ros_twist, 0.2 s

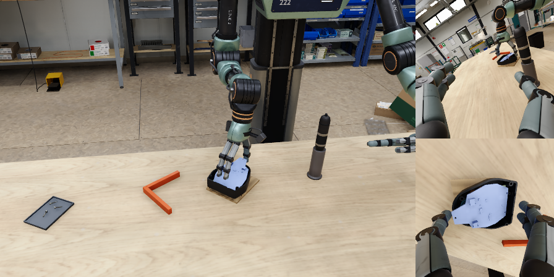R 398 -269 72, 12 -12 -99, 72 -67 17, 121, tips 0 -70 146, 12 68 146, -12 68 146. L 512 124 187, 0 -100 -1, -87 0 -50, 109, tips 0 64 145, 12 -63 147, -12 -63 147. Base. Camera 1282 -471 720, -85 11 -52, 13 99 0

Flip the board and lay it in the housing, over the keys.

right_twist: {linear: {x: 0.015, y: -0.020, z: -0.004}, angular: {x: 0.00, y: 0.00, z: 0.00}}
right_gripper: {position: 0.120}
right_thumb: {thumb_x: 0.000, thumb_y: 0.000, thumb_z: 0.000}
right_index: {index_x: 0.000, index_y: 0.000, index_z: 0.000}
right_middle: {middle_x: 0.000, middle_y: 0.000, middle_z: 0.000}
left_twist: {linear: {x: 0.000, y: 0.000, z: 0.000}, angular: {x: 0.00, y: 0.00, z: 0.00}}
left_gripper: {position: 0.110}
left_thumb: {thumb_x: 0.000, thumb_y: 0.000, thumb_z: 0.000}
left_index: {index_x: 0.000, index_y: 0.000, index_z: 0.000}
left_middle: {middle_x: 0.000, middle_y: 0.000, middle_z: 0.000}
cmd_vel: {linear: {x: 0.000, y: 0.000}, angular: {z: 0.00}}
